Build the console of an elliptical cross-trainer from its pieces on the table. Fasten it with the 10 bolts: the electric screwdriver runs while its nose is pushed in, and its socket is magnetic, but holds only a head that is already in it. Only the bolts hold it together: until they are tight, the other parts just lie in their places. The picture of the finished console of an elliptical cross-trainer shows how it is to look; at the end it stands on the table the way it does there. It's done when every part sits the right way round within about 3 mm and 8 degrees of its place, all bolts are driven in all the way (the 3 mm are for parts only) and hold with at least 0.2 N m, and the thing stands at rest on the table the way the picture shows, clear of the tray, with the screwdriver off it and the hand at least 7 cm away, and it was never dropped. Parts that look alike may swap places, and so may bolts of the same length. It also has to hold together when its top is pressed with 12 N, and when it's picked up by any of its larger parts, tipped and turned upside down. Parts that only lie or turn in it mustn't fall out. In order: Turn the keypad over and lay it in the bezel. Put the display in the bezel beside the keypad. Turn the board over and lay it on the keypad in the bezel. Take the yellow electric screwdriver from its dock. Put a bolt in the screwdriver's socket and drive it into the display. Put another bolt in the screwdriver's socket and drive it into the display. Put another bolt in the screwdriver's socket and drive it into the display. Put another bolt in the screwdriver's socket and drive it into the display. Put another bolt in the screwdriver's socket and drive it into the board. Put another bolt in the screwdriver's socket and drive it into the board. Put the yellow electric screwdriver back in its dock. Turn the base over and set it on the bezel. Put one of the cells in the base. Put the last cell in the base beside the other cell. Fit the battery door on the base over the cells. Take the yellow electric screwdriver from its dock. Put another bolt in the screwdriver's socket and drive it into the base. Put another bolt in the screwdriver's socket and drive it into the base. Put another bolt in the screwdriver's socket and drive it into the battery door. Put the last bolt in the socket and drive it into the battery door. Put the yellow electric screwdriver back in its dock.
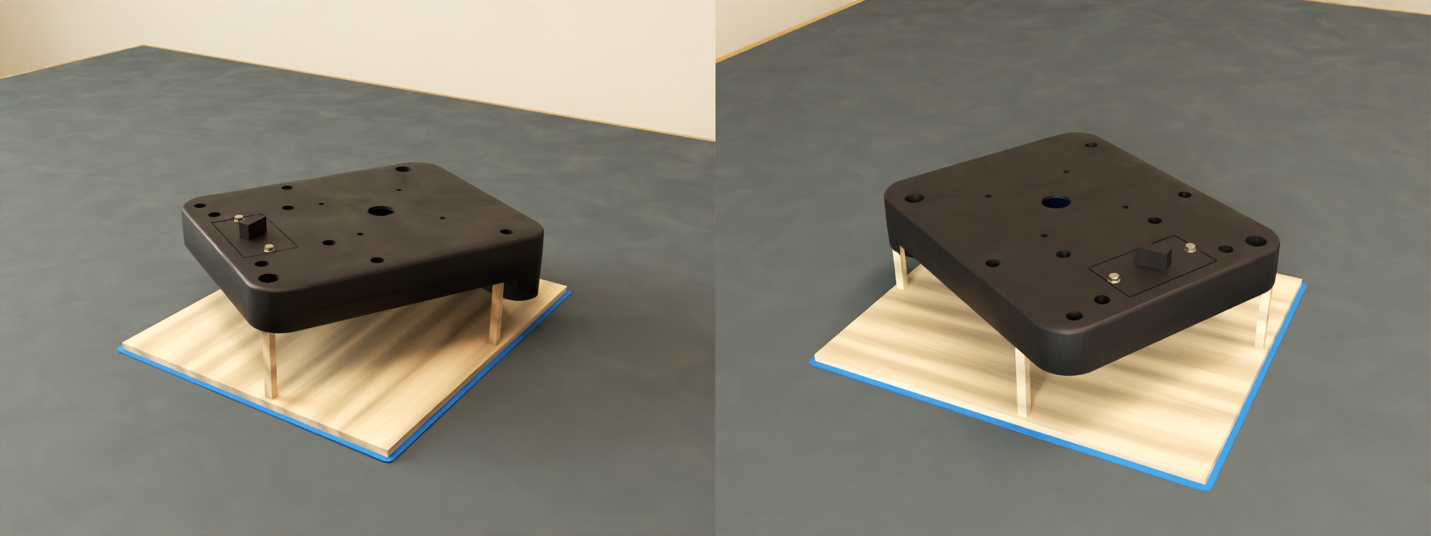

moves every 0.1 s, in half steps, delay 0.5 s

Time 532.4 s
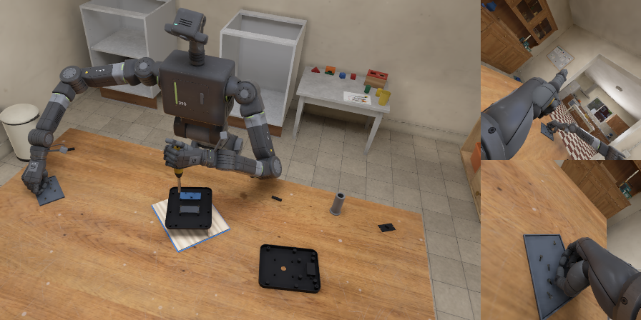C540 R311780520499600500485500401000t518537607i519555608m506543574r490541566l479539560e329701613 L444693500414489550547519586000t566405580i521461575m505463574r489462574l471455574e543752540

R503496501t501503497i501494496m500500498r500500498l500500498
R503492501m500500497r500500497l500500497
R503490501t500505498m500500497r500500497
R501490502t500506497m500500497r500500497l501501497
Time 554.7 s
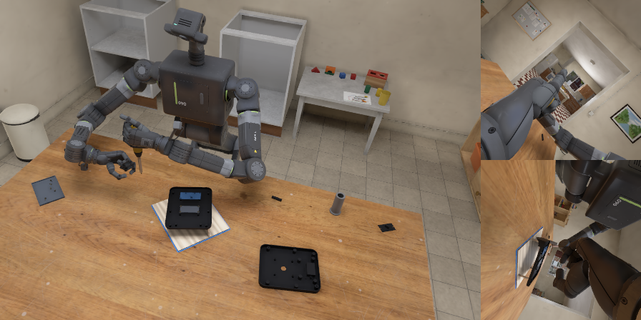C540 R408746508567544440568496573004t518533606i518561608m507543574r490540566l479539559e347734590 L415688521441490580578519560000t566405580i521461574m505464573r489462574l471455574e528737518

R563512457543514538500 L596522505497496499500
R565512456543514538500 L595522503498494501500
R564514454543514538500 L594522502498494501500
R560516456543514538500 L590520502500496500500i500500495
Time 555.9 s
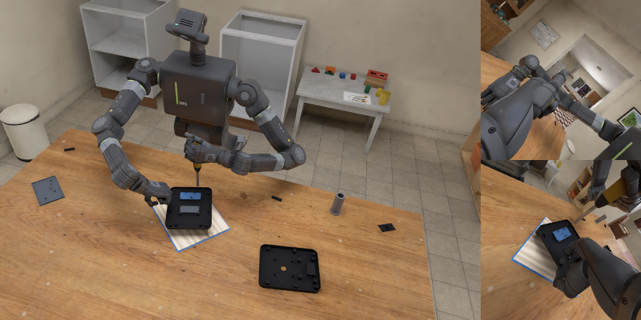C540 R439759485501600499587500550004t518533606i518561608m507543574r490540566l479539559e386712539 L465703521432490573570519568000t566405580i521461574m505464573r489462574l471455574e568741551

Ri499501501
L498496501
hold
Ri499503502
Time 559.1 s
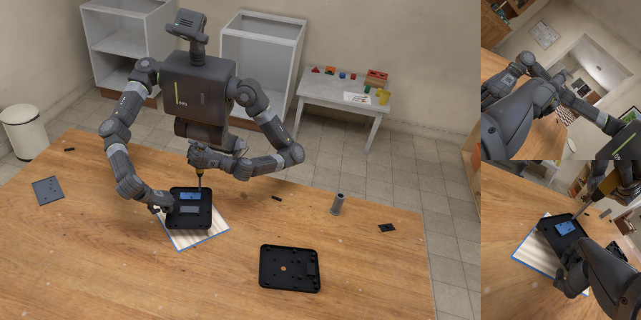C540 R439765485501600500587499549004t517533606i518560608m507543574r490540566l479539559e389715538 L465709522432490573570520568000t566405580i521461574m505464572r488462574l471455574e568744554

hold
Ri498506503
hold
hold
hold
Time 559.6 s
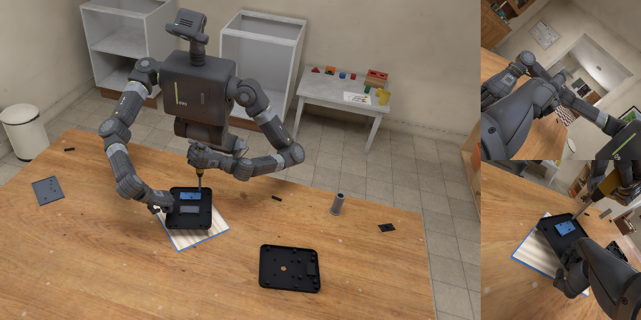C540 R439765485501600500587499549004t517533606i518560608m507543574r490540566l479539559e389715538 L465709522432490573570520568000t566405580i521461574m505464572r488462574l471455574e568744554

hold
hold
Ri498507503
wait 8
L501500502
Ri498506504 L501502502
L500506500
L498506501
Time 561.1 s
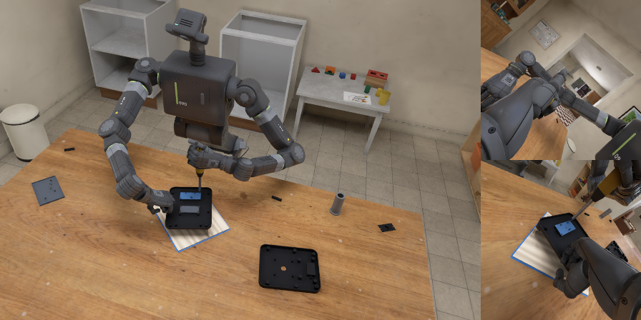C540 R439765485501600500587499549004t517533606i518561608m507543574r490540566l479539559e389715538 L465709522432490573570520568000t566405580i521461574m505464572r488462574l471455574e568744554

L498508501
L497506504
hold
hold
L499498503
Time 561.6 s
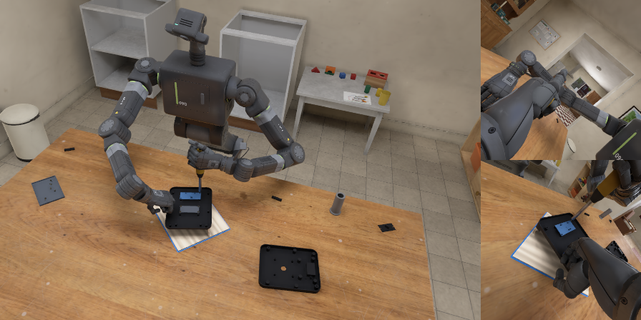C540 R439765485501600500587499549004t517533606i518561608m507543574r490540566l479539559e389715538 L465710522432489573570520568000t566405580i521461574m505464572r488462574l471455574e568744555

hold
hold
hold
hold
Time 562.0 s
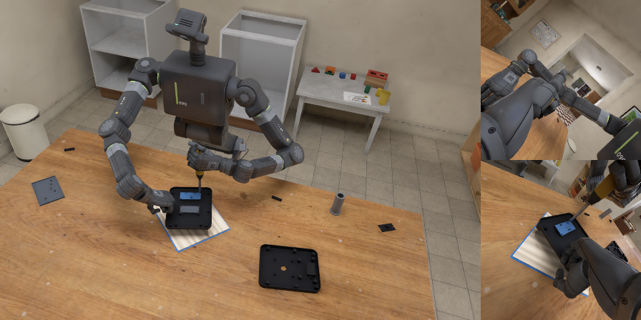C540 R439765485501600500587499549004t517533606i518561608m507543574r490540566l479539559e389715538 L465712522432490573570520568000t566405580i521461574m505464572r488462574l471455574e567745555

hold
hold
hold
hold
hold
hold
hold
Ri499506503
hold
hold
hold
hold
hold
hold
Ri498506503
hold
hold
hold
hold
hold
L500498500
hold
L500496500
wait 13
Ri498506504
hold
hold
hold
hold
hold
hold
hold
Ri498506503 L499498503
L499502503
L499506503
L500508500
L500510500
hold
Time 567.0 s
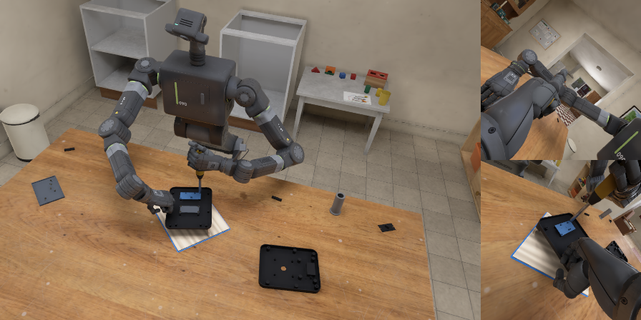C540 R439765485501600500587499549004t517533606i518561608m507543574r490540566l479539559e389715538 L465711522432490573570520568000t566405580i521461574m505464572r488462574l471455574e567745555

hold
L499504498502500499500
hold
L499506498
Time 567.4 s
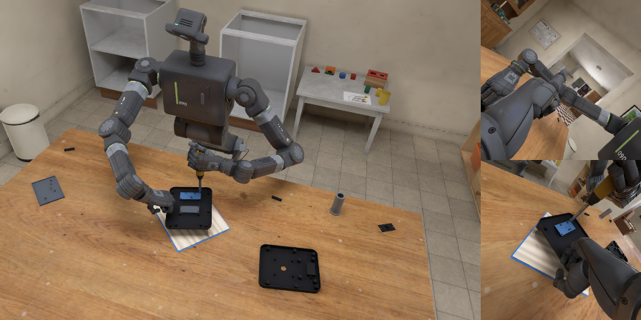C540 R439765485501600500587500549004t517533606i518561608m507543574r490540566l479539559e389715538 L465712522432490573570520568000t566405580i521461574m505464572r488462574l471455574e567745556

hold
hold
hold
hold
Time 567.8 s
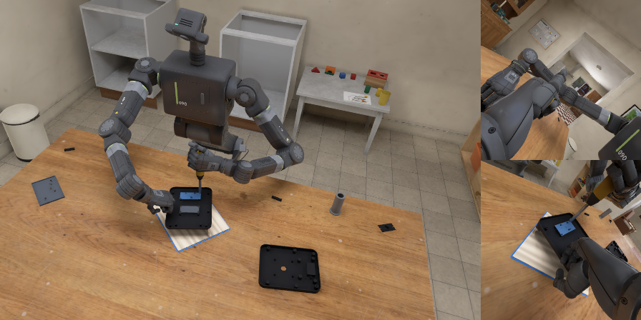C540 R439765485501600500587499549004t517533606i518561608m507543574r490540566l479539559e389715538 L465713522432490573571520568000t566405580i521461574m505464572r488462574l471455574e567745556

L500506500
hold
hold
hold
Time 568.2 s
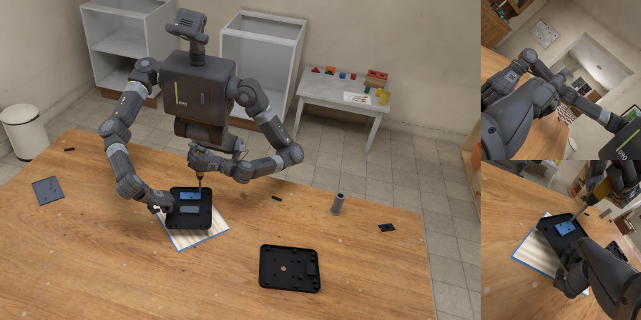C540 R439765485501600500587499549004t517533606i518561608m507543574r490540566l479539559e389715538 L465713522432490573571520568000t566405580i521461574m505464572r488462574l471455574e567745556

L499506498
hold
Ri499505502
hold
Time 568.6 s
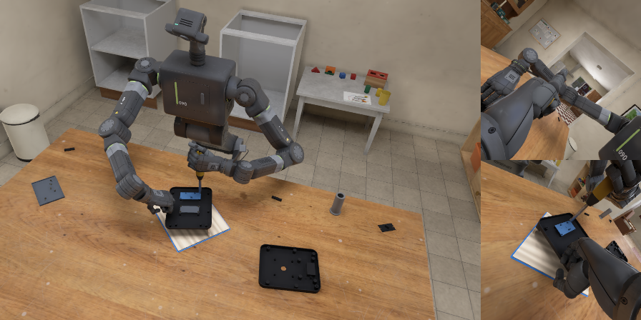C540 R439765485501600500587499549004t517533606i518561608m507543574r490540566l479539559e389715538 L465713522432491573571520568000t566405580i521461574m505464572r488462574l471455574e567745556

L499506498
hold
hold
hold
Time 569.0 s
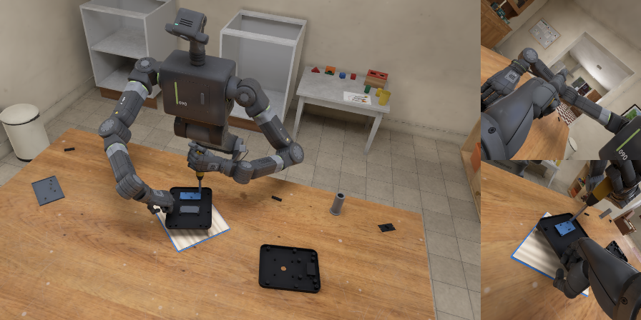C540 R439765485501600500587500549004t517533606i518561608m507543574r490540566l479539559e389715538 L465713522432491573571520568000t566405580i521461574m505464572r488462574l471455574e567745556

Ri498506503
L499506498
hold
hold
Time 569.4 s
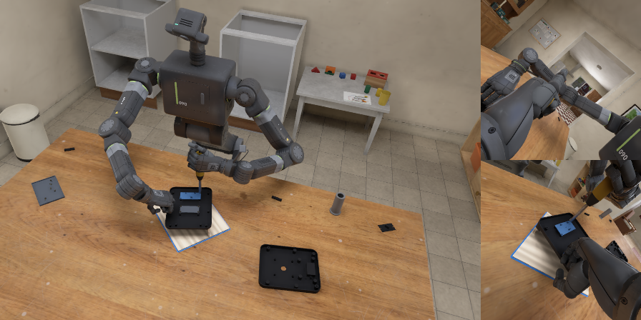C540 R439766485501600500587500549004t517533606i518560607m507543574r490540566l479539559e389715538 L465713522432491573571520568000t566405580i521461574m505464572r488462574l471455574e567745556

Ri498506504
L502506499
hold
L499506498
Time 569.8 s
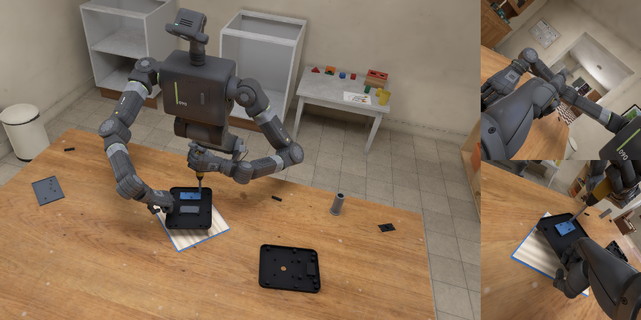C540 R439766485501600500587500549004t517533606i518561607m507543574r490540566l479539559e389715538 L465714522432491573571520568000t566405580i521461574m505464572r488462574l471455574e567745556

L499506498
hold
hold
Ri498505503 L499506498
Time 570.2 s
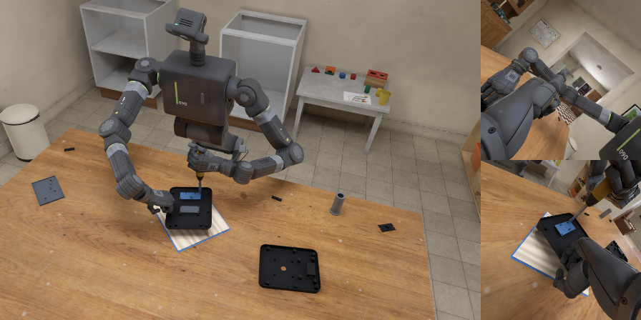C540 R439765485501600500587500549004t517533606i518561608m507543574r490540566l479539559e389715538 L465714522432491573571520568000t566405580i521461574m505464572r488462574l471455574e567745556

hold
hold
hold
L499506498
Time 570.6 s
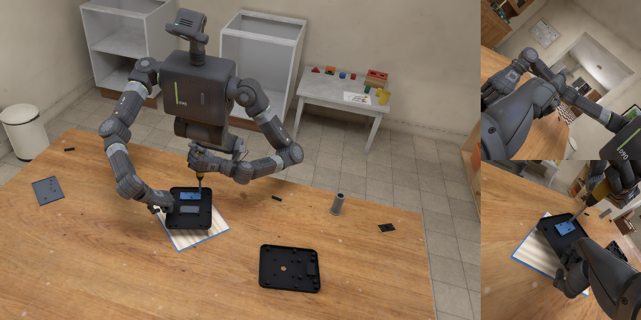C540 R439765485501600500587500549004t517533606i518561608m507543574r490540566l479539559e389715538 L465714522432491573571520568000t566405580i521461574m505464572r488462574l471455574e567745556

hold
L500506500m500500495
hold
Lm500499495r500500496
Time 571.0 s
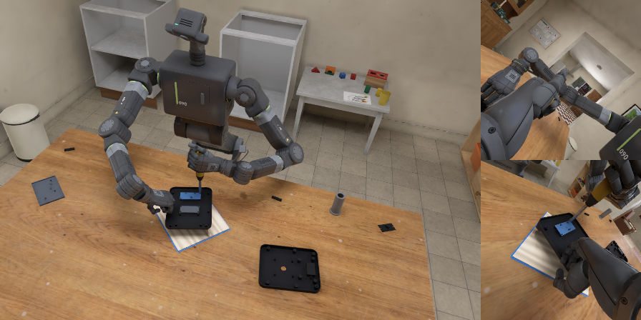C540 R439765485501600500587500549004t517533606i518561608m507543574r490540566l479539559e389715538 L465714522432491573571520568000t566405580i521461574m505464572r488462574l471455574e567745556

Li501500496
Lm500499495e403584552
hold
L500510496i500500496
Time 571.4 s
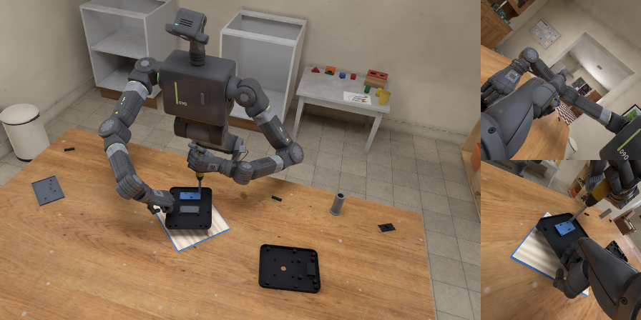C540 R439765485501600500587500549004t517533606i518561608m507543574r490540566l479539559e389715538 L465714522432491573571520568000t566405580i521461573m505464570r488461573l471455573e567745557

Lm500499495r500500496l500501498
Ri499505503
Li500500496
L499506498
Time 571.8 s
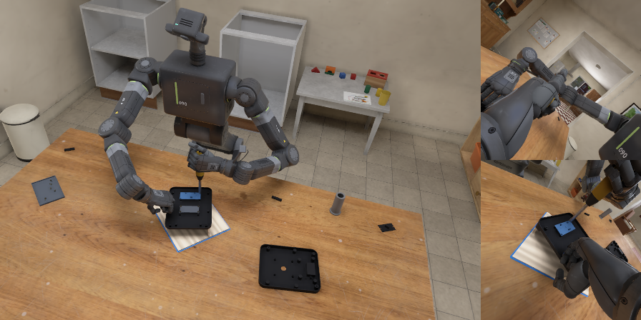C540 R439765485501600500587500549004t517533606i518560608m507543574r490540566l479539559e389715538 L465714522432490573571520568000t566405580i522462572m505465570r488462573l471455573e556755562

hold
Lm500499495
L501500497
L501466497
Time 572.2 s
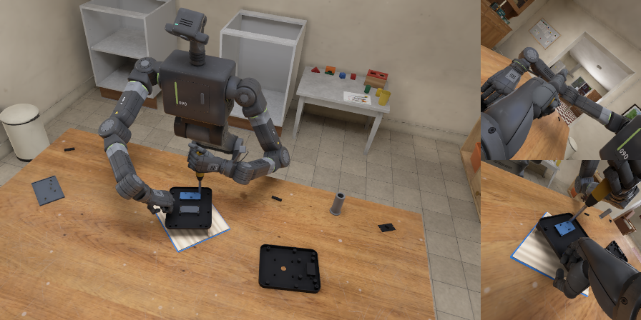C540 R439765485501600500587500549004t517533606i518561608m507543574r490540566l479539559e389715538 L465714522432491573571520568000t566405580i522462572m505465569r489462572l471456573e555756563

L503428496
L504408498i500500496r500500496
R499502503t500502500i500500501 L500414500m500499495
R499484503t500502499i500499499 L499440503r500500496
R493464504498502501500t501508496i502492496m500500498r500500498l500500499 L497458504i500500496
R465450507498512501500t502515492i503485491m500500497r500500497l500500497 L497470504m500499495
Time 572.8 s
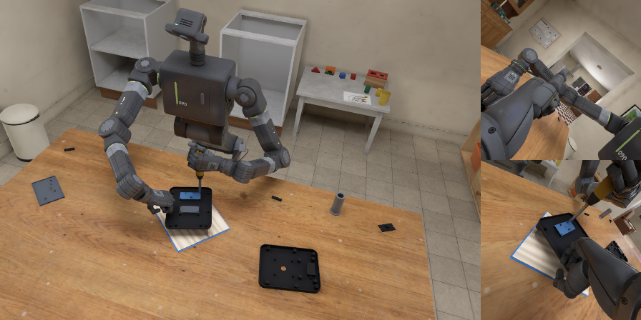C540 R439765485501600500587499549004t517533606i518560608m507543574r490540566l479539559e389715538 L465709522432490573571519568000t566405580i522462572m505465569r489462572l471456573e556754560

R432452514500524500500t503518489i504483489m500500497e421490527 L497476504r500500496
R402472516500534500500t502515492i502487493m500500497r500500497l501500497
R386492516500540500500t502514492i502488494m500500497r500500497l501501498 L496492502
R381506519502542499500t502513493i502488494m500500497r500500497l501501498
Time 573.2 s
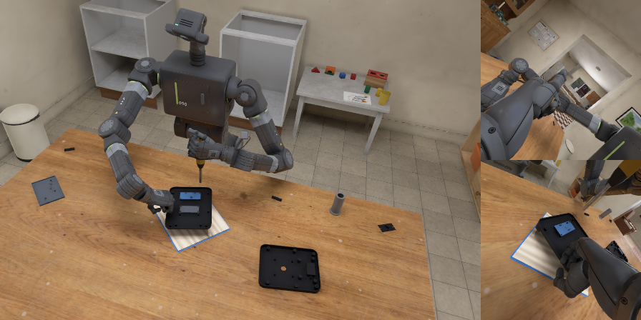C540 R439763485500600500587500549000t518536605i519558607m507543573r490540565l479539559e388714538 L465696521432489573571519568000t566405580i522462571m505466569r489463572l471456573e557751552

R384506521502542499500t499496502i499504503m499501504r500500502l499500503 Lm500499495r500500495
R387506522500542500500m499500506l499500504e417504570
R386508520500542500500
R386508520500542500500t500498501m500500502r500500502l500500502
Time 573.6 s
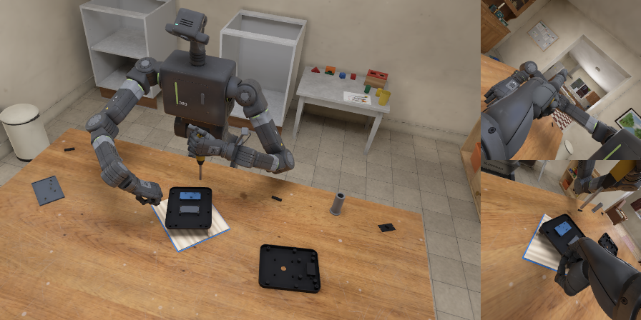C540 R423757487500600499595501531000t518542604i520552605m507543569r490540561l480539555e371714546 L465693521432489573571519568000t566405580i521463571m505466569r489463572l471456573e557750550

R388508520500540500500r500500502 L499498503
R383508520500542500500r500500502
R382508518500542500500r500500502
R382508521500542500500e457488564
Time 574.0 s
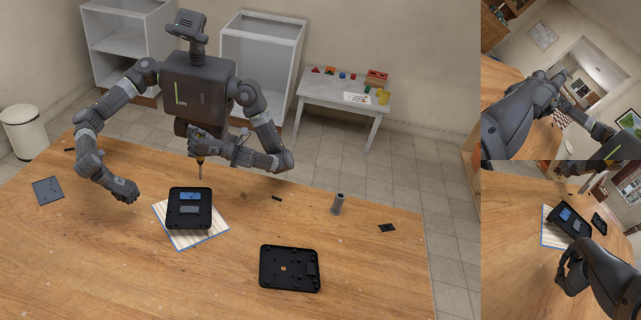C540 R401759491500600500600500502000t517538606i519556608m506543574r490540563l479540558e354715559 L465693521432489573570519568000t566405580i521463571m505466569r489464571l471456573e557750550

R382506521500542500500
R381508523501542502500
R385508523500542500500
R383510522501542502500
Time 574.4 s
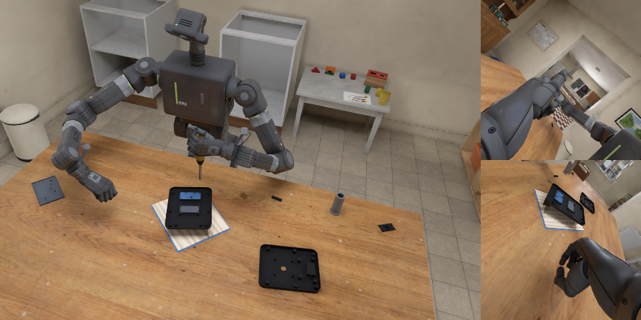C540 R378761495500600500597500475000t517537606i519556608m506544574r490540566l479539559e344715573 L465693521432489573570519568000t566405580i521463571m505466569r489464571l471456573e557750550

R381510519498542501500
R385510519498542501500
R385508519500542500500e486486528
R392508519501540502500
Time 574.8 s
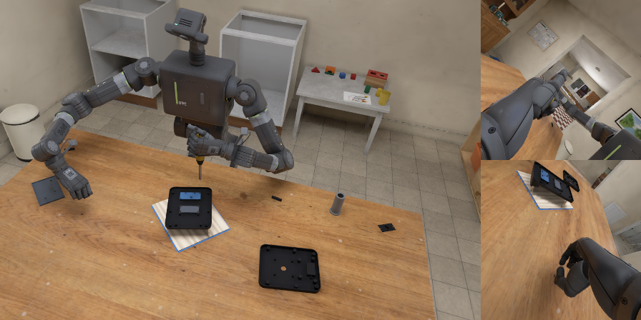C540 R356762499500600500586500449000t517537606i519556608m506544574r490540566l479539559e338713584 L465693521432489573570519568000t566405580i521463571m505466569r489464571l471456573e557750550

R399508518501538502500
R419516514499530503500
R439524510498522501500
R468532504500512500500
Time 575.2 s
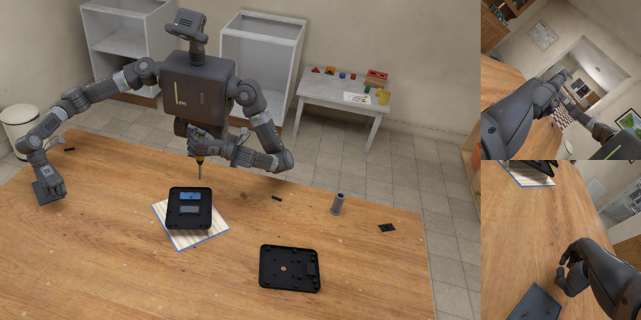C540 R333765502500600500568500427000t517537606i519556608m506544574r490540566l479539559e335712591 L465693522432489573571519568000t566405580i521463571m505466568r489464571l471456573e557750550

R487530500
R500520500
hold
R503498501
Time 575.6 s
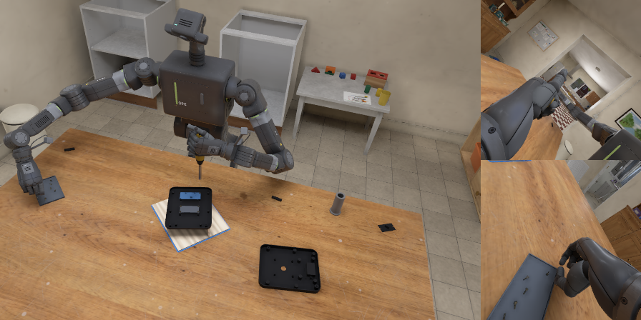C540 R316768505500600500551500414000t517537606i519556608m506544574r490540566l479539559e334711592 L464693522432489573571519568000t566405580i521463571m505466568r489464571l471456573e557750550

hold
hold
hold
R503498501t500503500i500496500
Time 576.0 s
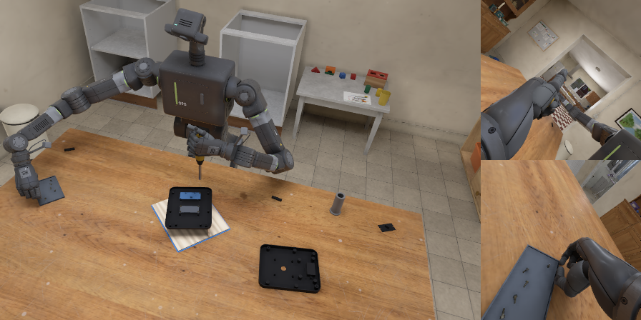C540 R314773505500600500549500413000t517537606i519556608m506544574r490540566l479539559e335713591 L464693521432489573571519568000t566405580i521463571m505466568r489464571l471456573e557750550

R503506501t500505500i500495500
R504514503
R505518502t500502499i500497498
R505518502499500503500t501509495i502490494m500500498r500500498l500500499
R505520502t503516489i504484488m500500497r500500497l500500497
R505518504t504520485i505481485m500500497l501500497
R507514505i504482485m500500497r500500497
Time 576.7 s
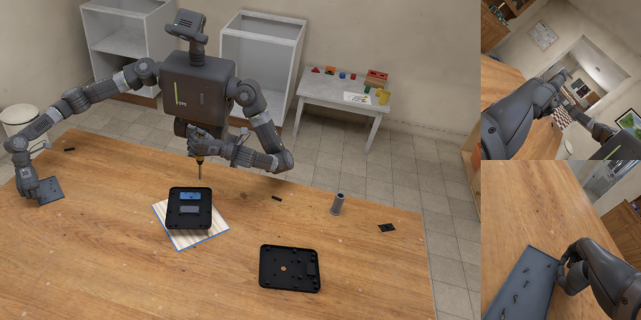C540 R314774505500600500549500413000t517541607i519553609m506543574r490540566l479539559e335714591 L464693522432489573571519568000t566405580i521463571m505466568r489464571l471456573e557750550

R513508507t504520485i504482486m500500497r500500497l501501498
R516502509m500500497l500500498
R520498512m500500497r500500497l500500498
R520498512m500500497l500500498
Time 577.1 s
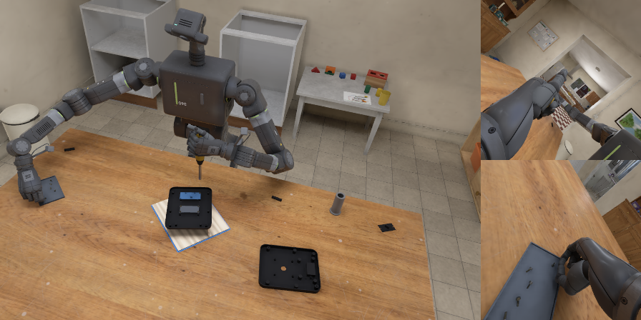C540 R315778505499600500549501413000t517542606i519551607m506544571r490540564l479540557e336715591 L464693522432489573571519568000t566405580i521463571m505466568r489464571l471456573e557750550

R520498512m500500497r500500497l500501498
R516496509m500500497l500501498
R515494508m500501498r499501498
R505486502m500501498l500501499
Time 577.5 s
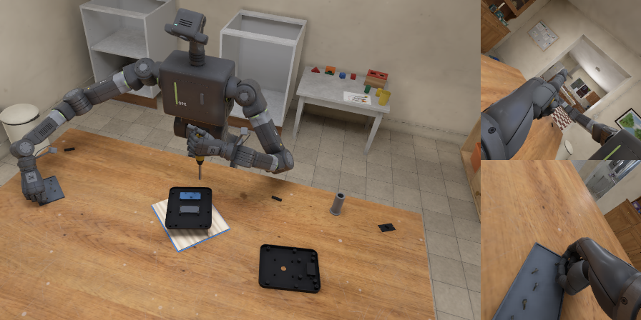C540 R317780507499600500549501413000t517542606i519551607m506544567r491540560l479540554e335716594 L464693521432489573571519568000t566405580i521463571m505466568r489464571l471456573e557750550

R499480498m500501499
R496476497r500501499l500501499
R497476499
R497476499r500502499
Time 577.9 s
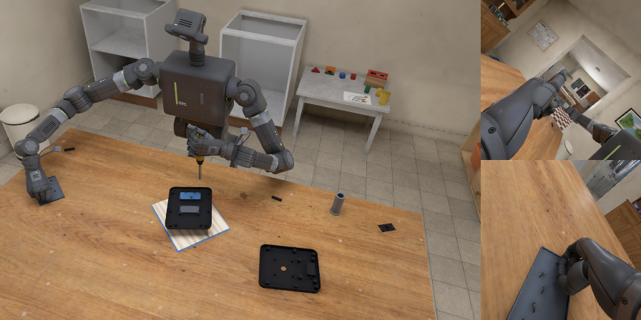C540 R321779509499600500549501413000t517542606i519551607m506544564r490540557l479541552e334716597 L464693522432489573571519568000t566405580i521463571m505466568r489464571l471456573e557750550

R499476498
R499476498e496486500
R499476498
R499476498
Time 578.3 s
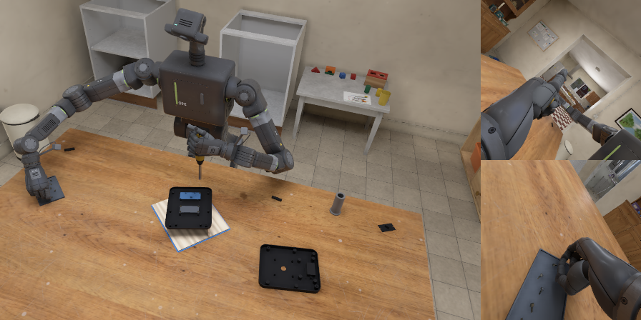C540 R320776508499600500549501413000t517542606i519551607m506545563r490542556l478542551e334714598 L464693522432489573571519568000t566405580i521463571m505466568r489464571l471456573e557750550

R502476499
R500476500
R500478500
R500484500
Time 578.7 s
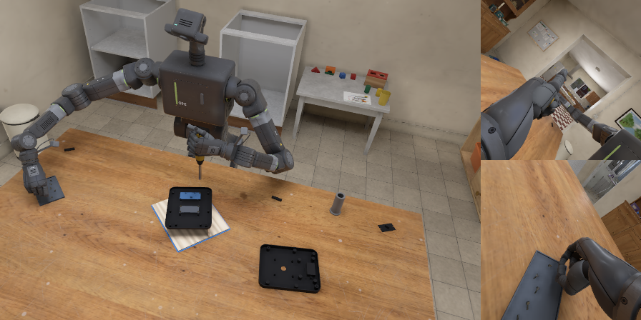C540 R319772508499600500549501413000t517542606i519551607m506545563r490543556l478542551e333712597 L464693522432489573571519568000t566405580i521463571m505466568r489464571l471456573e557750550

hold
hold
hold
hold
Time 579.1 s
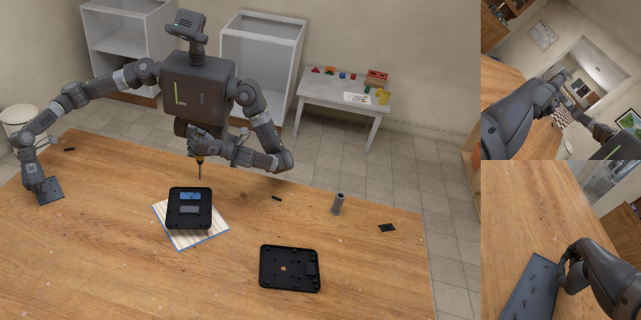C540 R319768508499600500549501413000t517542606i519551607m506545563r490543556l478542551e333711598 L464693522432489573571519568000t566405580i521463571m505466568r489464571l471456573e557750550

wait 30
R500498504
R497496520500490500500t503515490i503487490m500499502r500499502l500499501
R495496541500478500500t501505496i501497497m500499506r500499504l501498505
R490494569499464498500t500497500i499504500m500499509r500497507l501497506
R485494590499454498500t500496501i499505501m500500505r500498507l501498506
R481494599500448500500t500496501m500500503r500499505l500499504 Lm500499495
R483498595500448500500m500500502
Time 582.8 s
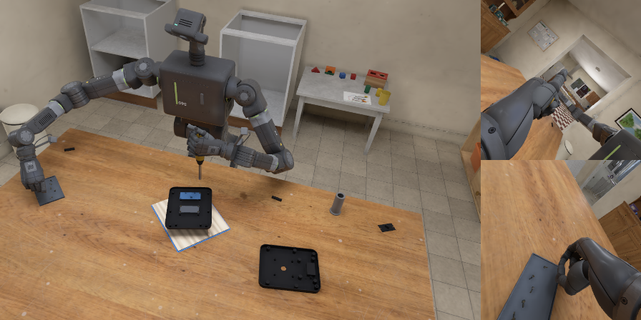C540 R319767508499600500549501413000t517542606i519551607m506545563r490543556l478542551e332710598 L464693521432489573571519568000t566405580i521463571m505466568r489464571l471456573e557750550

R487508577502456499500m500500503r500500502l500500501
R493520554502470499500r500500501l500500501
R497528529502484499500m500500502
R499526512
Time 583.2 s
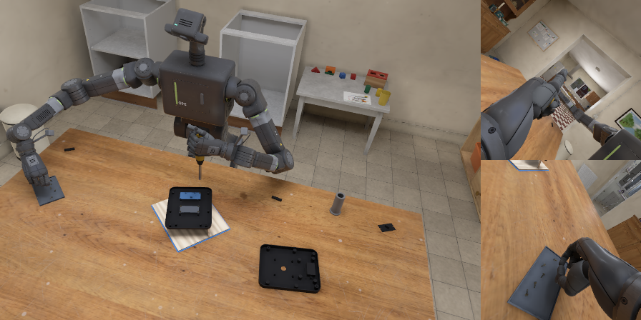C540 R316766521499600499569500428000t517539606i519555608m506544571r490540564l479539558e331708605 L464693522432489573571519568000t566405580i521463571m505466568r489464571l471456573e557750550

R501516502
hold
hold
hold
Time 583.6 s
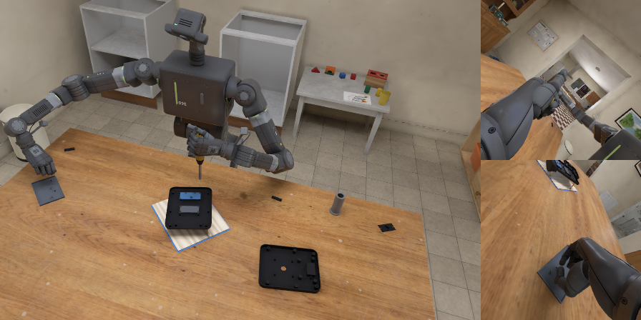C540 R314769535500600499585500448000t517537607i519556608m506543573r490540566l479539559e331708608 L464693522432489573571519568000t566405580i521463571m505466568r489464571l471456573e557750550

hold
hold
hold
R502500499t500504500i500496500
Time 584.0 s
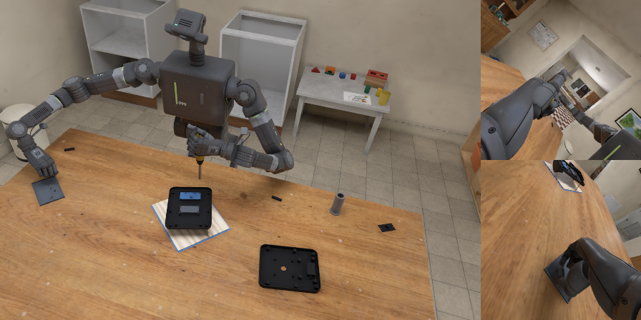C540 R314772535500600500586500449000t517537607i519556608m506543574r490540566l479539560e331709607 L464693522432489573571519568000t566405580i521463571m505466568r489464571l471456573e557750550

R500506500t500505500i500495500
R500514500t500505500
R502518499t501503498i501496498
R504520498t502510493i502490493m500500497r500501498l500501498e501502493
R502520499t503517488i504483488r500500497l501500497
R502516499t503520485i504481484m500500497r500500497l501500497
R500512496i503482486m500500497r500500497l501501497
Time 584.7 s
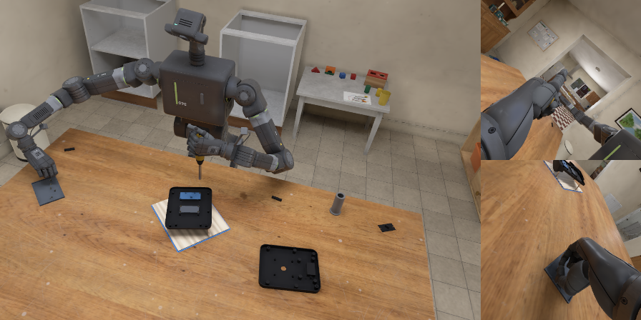C540 R313774535500600500586500449000t517541607i519553609m507543574r490540566l479539560e331710607 L464693522432489573571519568000t566405580i521463571m505466568r489464571l471456573e557750550

R498510492t504519486i504482486m500500497r500500497l500500498
R494504485m500500497r500500497l500500498
R491498482m500500497r500500497l500500498
R491498482m500500497l500501498
